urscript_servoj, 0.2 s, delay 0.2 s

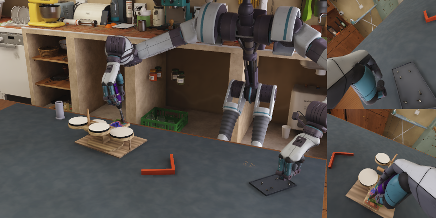R joints 44 64 -4 116 65 -81 33, 641 -428 949, -13 20 -97, 99 -5 -14, 25, tips 22 36 153, 33 80 154, 9 82 154. L joints 72 59 -47 96 66 -56 3, 781 362 830, 0 0 -100, -91 42 0, 0, tips 24 -44 134, 27 -72 136, 9 -54 93. Torso joints 420. Base. Camera 2017 472 1547, -84 -41 -37, -44 90 0
servoj([0.7655, 1.1237, -0.0717, 2.0190, 1.1416, -1.4180, 0.5831]) # right
rq_move(202) # right
set_thumb([0.022, 0.036, 0.153]) # right
set_index([0.033, 0.080, 0.154]) # right
set_middle([0.009, 0.082, 0.154]) # right
servoj([1.2531, 1.0235, -0.8122, 1.6758, 1.1530, -0.9823, 0.0549]) # left
rq_move(255) # left
set_thumb([0.024, -0.044, 0.134]) # left
set_index([0.027, -0.072, 0.136]) # left
set_middle([0.009, -0.054, 0.093]) # left
set_torso([0.420])
set_base([0.000, 0.000, 0.0000])

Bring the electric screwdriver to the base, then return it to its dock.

servoj([0.8147, 1.1125, -0.1232, 2.0491, 1.0349, -1.5167, 0.8026]) # right
rq_move(234) # right
set_thumb([0.025, 0.065, 0.143]) # right
set_index([0.031, 0.067, 0.150]) # right
set_middle([0.009, 0.070, 0.149]) # right
servoj([1.2528, 1.0235, -0.8120, 1.6749, 1.1540, -0.9816, 0.0538]) # left
set_base([0.000, 0.000, 0.0003])
